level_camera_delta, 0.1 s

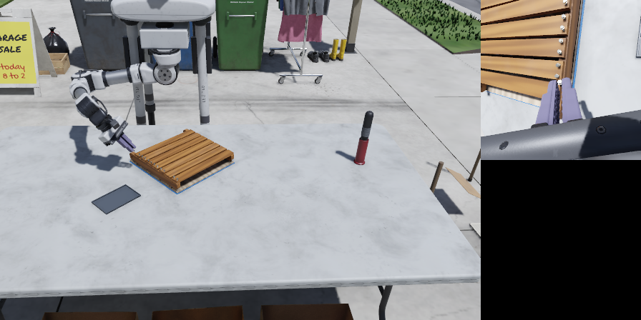R -405 859 1398, 59 80 7, -38 35 -86, 6. Base. Camera 1727, 1 54 84, 100 -2 0

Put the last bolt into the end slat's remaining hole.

R499507518480464494494 B500500500
